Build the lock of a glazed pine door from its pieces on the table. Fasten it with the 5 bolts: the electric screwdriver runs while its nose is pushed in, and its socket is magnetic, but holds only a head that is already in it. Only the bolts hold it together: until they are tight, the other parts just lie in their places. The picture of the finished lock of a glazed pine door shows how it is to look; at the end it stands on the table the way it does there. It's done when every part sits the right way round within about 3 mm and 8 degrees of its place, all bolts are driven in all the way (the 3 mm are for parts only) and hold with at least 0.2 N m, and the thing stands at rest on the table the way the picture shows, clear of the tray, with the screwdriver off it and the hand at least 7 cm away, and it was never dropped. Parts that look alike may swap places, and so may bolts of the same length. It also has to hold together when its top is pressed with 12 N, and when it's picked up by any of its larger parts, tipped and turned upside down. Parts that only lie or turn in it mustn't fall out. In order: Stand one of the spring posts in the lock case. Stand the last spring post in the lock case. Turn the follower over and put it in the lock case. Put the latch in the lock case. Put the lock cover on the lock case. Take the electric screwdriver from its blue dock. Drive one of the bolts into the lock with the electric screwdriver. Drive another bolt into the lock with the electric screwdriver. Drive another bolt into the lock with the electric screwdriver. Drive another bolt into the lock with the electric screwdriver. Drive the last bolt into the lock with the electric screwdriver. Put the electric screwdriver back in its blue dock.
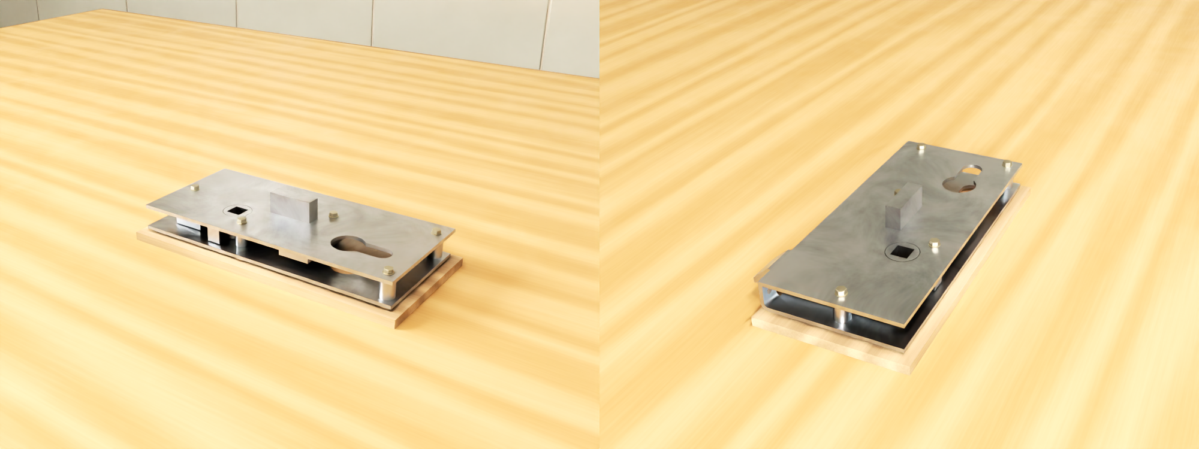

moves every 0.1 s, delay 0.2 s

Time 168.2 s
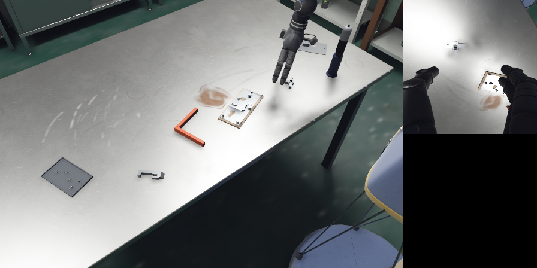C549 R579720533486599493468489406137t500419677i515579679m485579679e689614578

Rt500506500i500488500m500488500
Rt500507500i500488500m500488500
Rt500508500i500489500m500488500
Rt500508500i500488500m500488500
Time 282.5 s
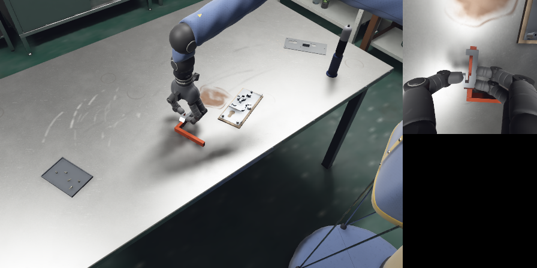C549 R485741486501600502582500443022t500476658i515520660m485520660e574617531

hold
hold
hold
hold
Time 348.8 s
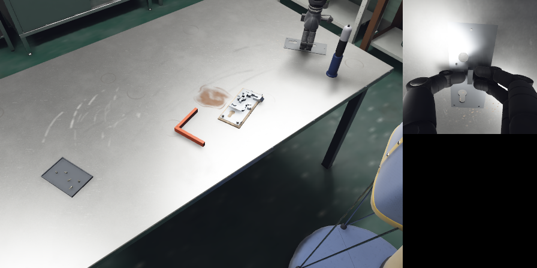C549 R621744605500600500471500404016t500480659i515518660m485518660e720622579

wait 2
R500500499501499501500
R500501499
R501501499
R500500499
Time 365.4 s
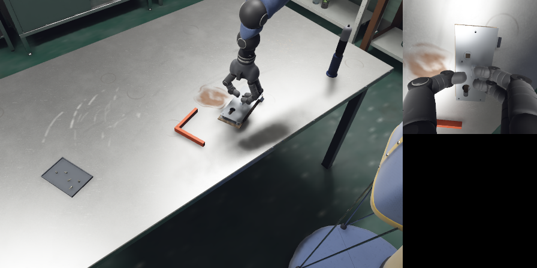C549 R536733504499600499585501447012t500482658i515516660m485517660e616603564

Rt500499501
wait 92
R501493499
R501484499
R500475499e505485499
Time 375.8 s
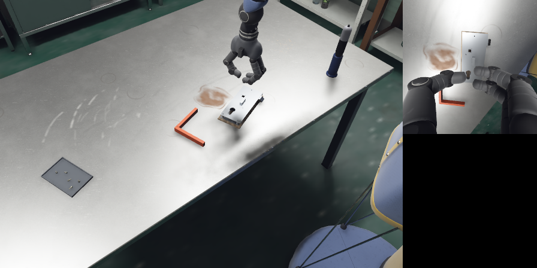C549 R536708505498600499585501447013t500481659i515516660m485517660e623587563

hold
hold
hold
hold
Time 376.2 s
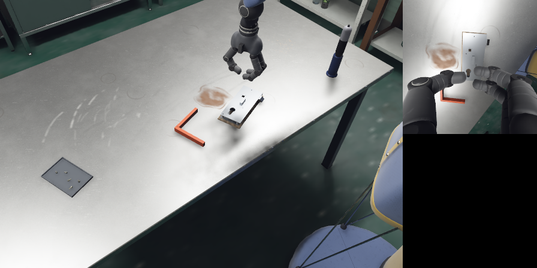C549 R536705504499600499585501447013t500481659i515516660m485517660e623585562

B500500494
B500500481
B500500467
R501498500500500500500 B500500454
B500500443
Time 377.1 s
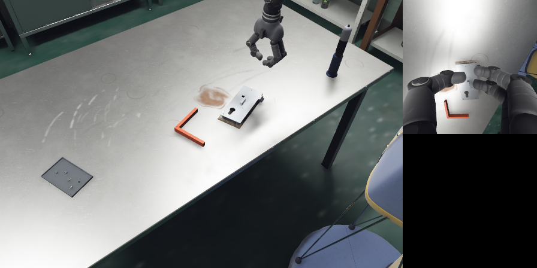C549 R561705527499600500574500432013t500481659i515516660m485517660e657585567

B500500429
B500500436
B500500446
B500500459
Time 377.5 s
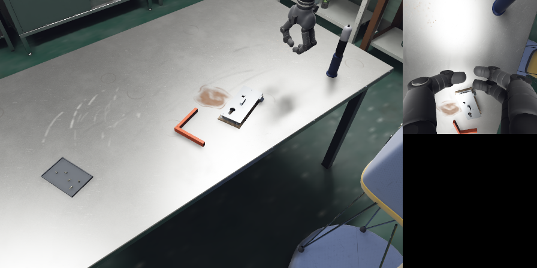C549 R594705547499600500558500418013t500481659i515516660m485517660e696585565

B500500472
B500500486
hold
hold
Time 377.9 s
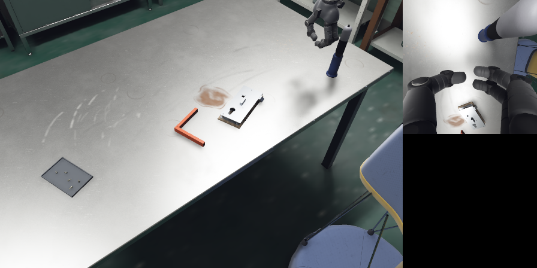C549 R614705554499600500547500412013t500481659i515516660m485517660e719586560

hold
hold
hold
hold
hold
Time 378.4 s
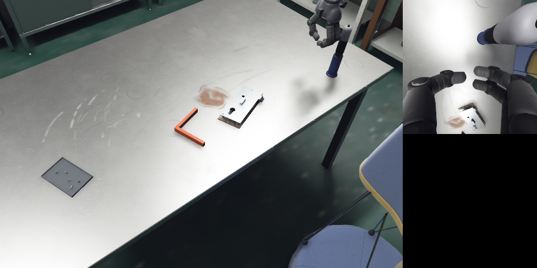C549 R616705555499600500546500411013t500481659i515516660m485517660e720585560

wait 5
Rt500492508i500509508m500509508
Rt500470519i500531519m500531519
Rt500445519i500550519m500550519
Rt500443509i500557509m500556509
Rt500459499m500538500
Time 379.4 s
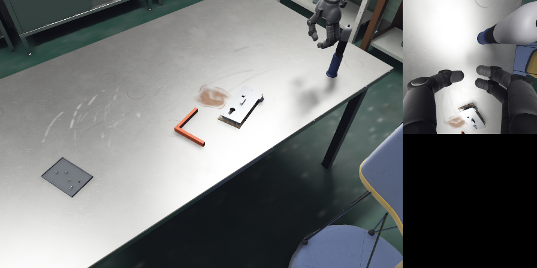C549 R616705555499600500546500411035t500471669i515528670m485528670e720585560

Rt500479496i500521497m500522497
Ri500511498m500512498
Rt500496499
hold
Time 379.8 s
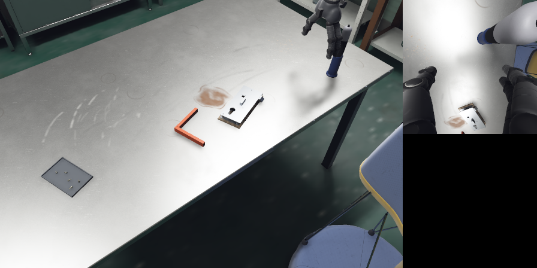C549 R616705555499600500546500411146t500414678i515582680m485582680e720585560

hold
R500496499499502500500t500506500i500494500m500494500
R502488500497506502500t500513500i500488500m500487500
R505478501495511504500i500489499
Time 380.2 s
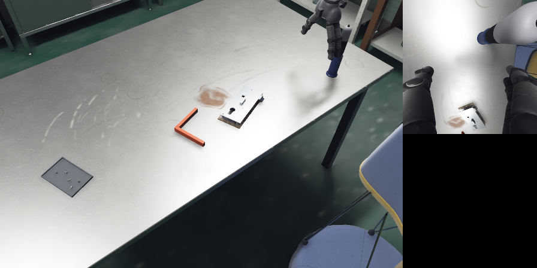C549 R616705555499600500546500411153t500408677i515591678m485591678e720585560

R508469502493517505500t500509499i500490499m500491499
R510464503490521506500t500507499i500489499m500490499
R511460504487525507500t500506500i500488500m500490500e545505493
R512459505485528507500t500506500i500488500m500489500
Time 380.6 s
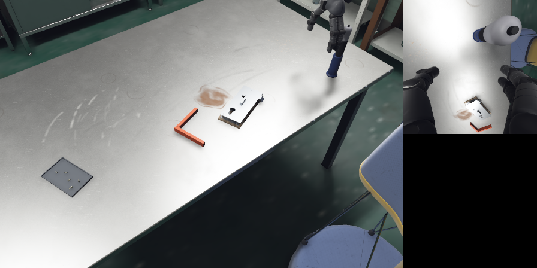C549 R618697556494600494531496405133t500421677i515576678m485577679e729586559

R513464504483529505500t500507500i500487500m500488500
R514471503481529504500t500508500i500487500m500489500
R514478504480529504500t500508500i500487500m500489500
R514484504478528503500t500509500i500489500m500488500e540527493
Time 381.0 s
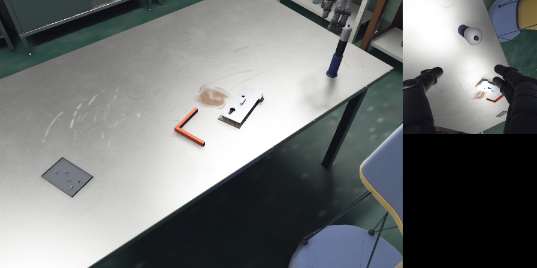C549 R622682558481596481498480402114t500428677i515563678m485565678e749589556

R515490504477527502500t500509500i500495500m500489500
R515495504476526500500t500509500i500496500m500495500
R514498504475525499500t500509500m500496500
R513499503474523498500t500510500m500498500
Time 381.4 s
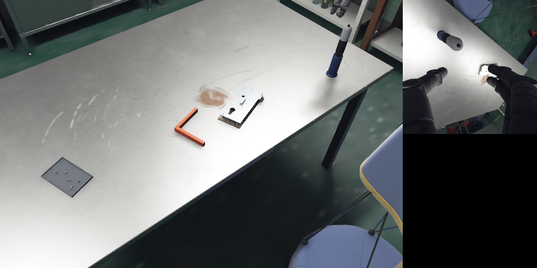C549 R628673559465587464460452422089t500439677i515548678m485551678e766599553

R514501503473522498500t500503500i500495500m500495500e527530491
R514502504472521497500t500512499i500488499m500488499
R515503503471520496500t500519497i500484498m500484497
R514506503470518495500t500501500i500504500m500504500
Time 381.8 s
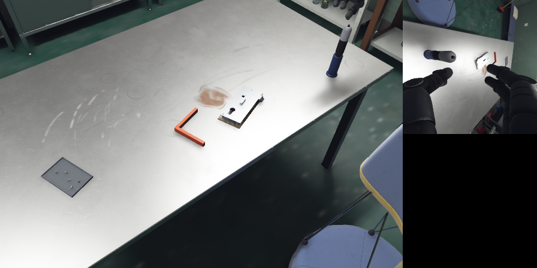C549 R635673561449569449435430470072t500451677i515545678m485545678e778612550

R514512503470516494500t500493501i500510501
R513518504469515493500
R513525504468513492500
R514532503468512492500e511531492
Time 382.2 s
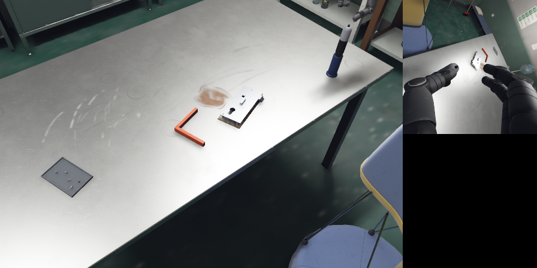C549 R641675563439549438427434520062t500457676i515541678m485542678e787626546

R512536502470509493500
R512539502472507493500
R509539502476505494500
R508536501480504495500
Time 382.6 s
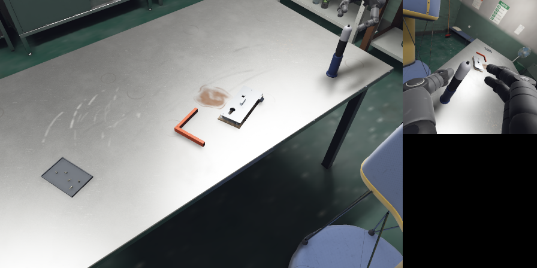C549 R647688565432527431427462557070t500453677i515545678m485545678e791639543

R506531500484503495500
R505525499487502496500
R503519499489502497500
R503515499492502498500
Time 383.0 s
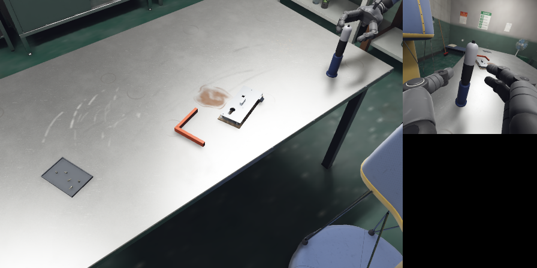C549 R651703567430511430429489569070t500453677i515545678m485545678e790652542

R502507499496501499500
R500501499
hold
hold
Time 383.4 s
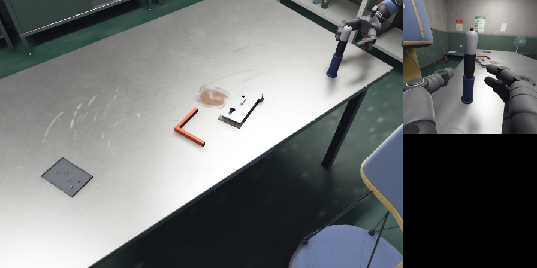C549 R652710567429505430430500571070t500453677i515545678m485545678e790658541

hold
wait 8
R497498495t500508500i500493500m500492500
R490497489t500503500i500498500m500498500
R485497483t500512498i500491499m500491499
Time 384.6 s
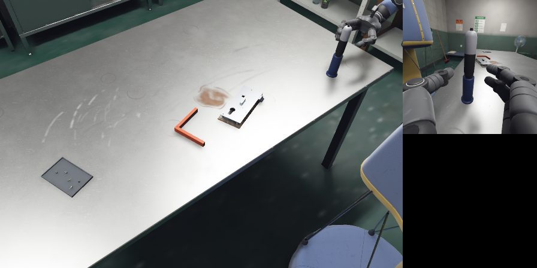C549 R652710567429505430430500571070t500453677i515545678m485545678e790658541

R482499480499500500500t500523494i500482496m500482496
R482498481t500532490i500474494m500474494
R484499484500500501500t500525492i500478495m500478495
R489499489t500485505i500509503m500509503
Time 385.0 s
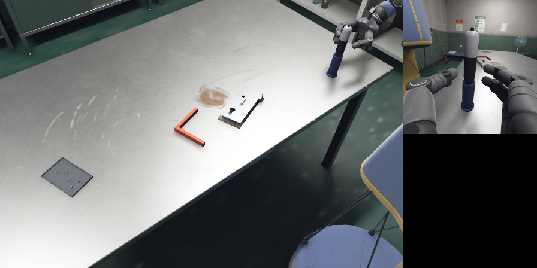C549 R648710562429505430430500571053t500463676i515539677m485538678e790662540

R494499493t500475508i500516505m500516505
Rt500473508i500516505m500518505
R499499498t500487503i500506501m500506501
Rt500499500i500501500
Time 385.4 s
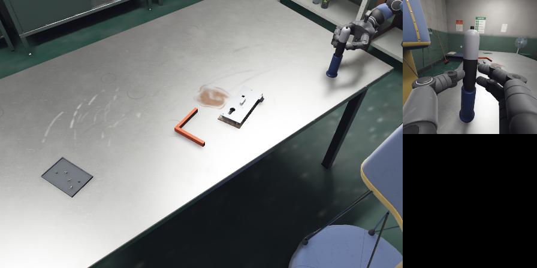C549 R643709557429504430430500571026t500478673i515526676m485525676e789665539

Rt500505499i500499499m500498499
Ri500499500
hold
hold
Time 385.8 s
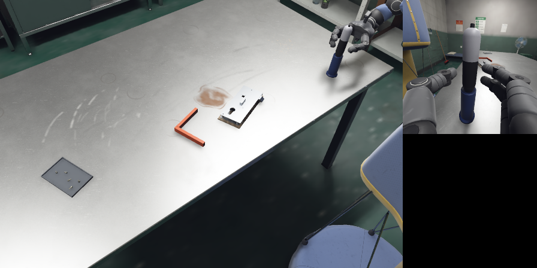C549 R642710556429504430430500571052t500461677i515535678m485535678e789665539

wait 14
R499499498t500502500i500499500
R498499497t500506499i500495499m500496500
R498499497t500512497i500491498m500491498
R498499497t500514496i500489497m500489498
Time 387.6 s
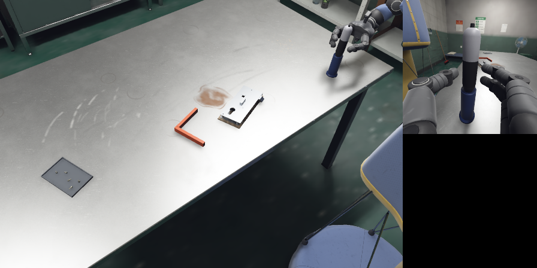C549 R642710556429504430430500571048t500465677i515534678m485535678e789665539

R499499498501500501500t500496501i500502501m500502501
R499499498t500491503i500506502
R499499498500500500500t500490503i500506502m500506502
Rt500497500i500503500m500502500
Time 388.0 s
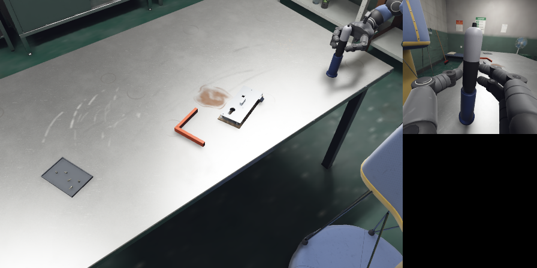C549 R642710556429504430430499571036t500471675i515529677m485529677e789666539

hold
Rt500505500i500496500m500496500
Rt500505500i500495500m500495500
Rt500505500i500495500m500495500
Rt500506500i500495500m500495500
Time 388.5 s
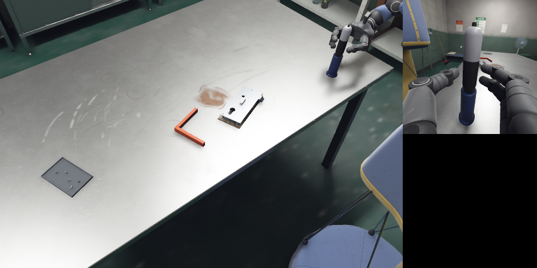C549 R641710556429504430430499571044t500466677i515532678m485532678e789666539

Rt500505500i500495500m500495500
Rt500505500i500495500m500495500
Rt500504499i500497499m500497499
Rt500516494i500489496m500488496
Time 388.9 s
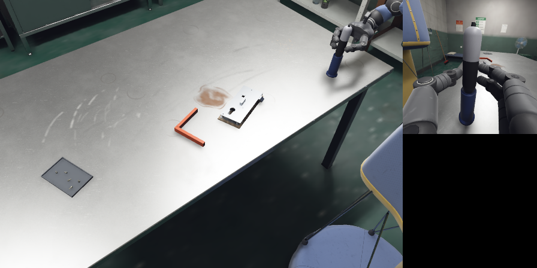C549 R641710556429504430430499571032t500472677i515527678m485527678e789666539

Rt500526488i500480492m500480492
Rt500530486i500477491m500476491
hold
Rm500476491
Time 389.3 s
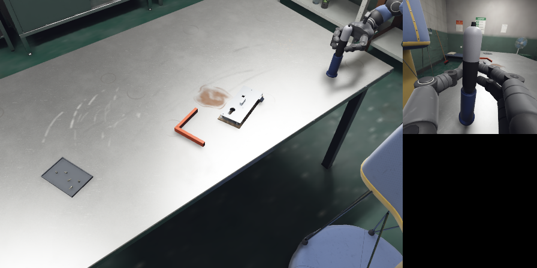C549 R641710556429504430430499571027t500475676i515525677m485525678e789666539

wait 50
Rt500528488
hold
hold
hold
hold
hold
R500497500
R500489500
R500480499m500476490
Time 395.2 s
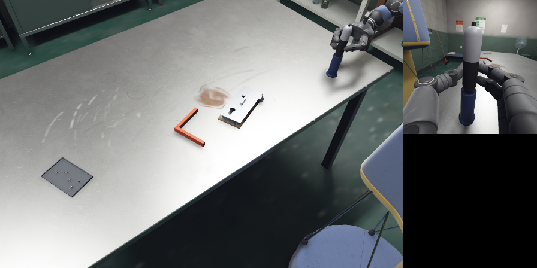C549 R641710556429504430430500571027t500476676i515524677m485525678e789666539

R500472498
R500467498e506490499
R500461499m500476491
R500459499
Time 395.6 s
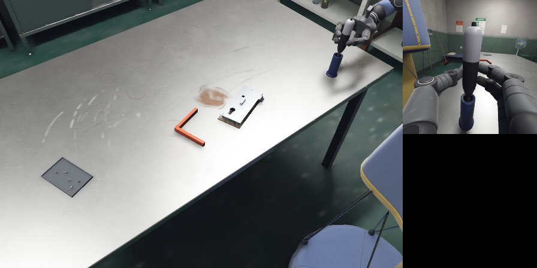C549 R641703556429504430430499571027t500475676i515524677m485524677e791665538

R499460499
R499463499
R500467499
R500474498
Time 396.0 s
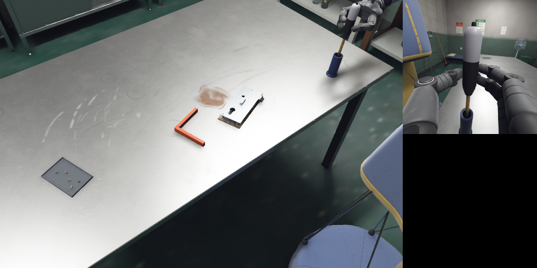C549 R641685556429504430430500571027t500475676i515524677m485524677e794661537

R500484498
hold
hold
hold
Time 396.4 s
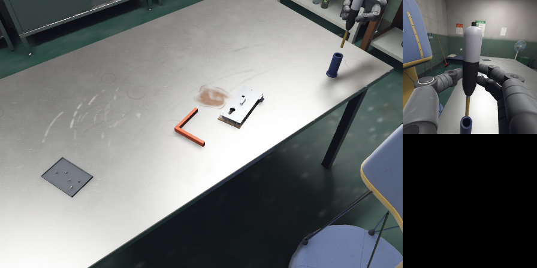C549 R642677556429504430430500571027t500475676i515524677m485524677e795659537

hold
hold
B500501500
B499506500
B497512500
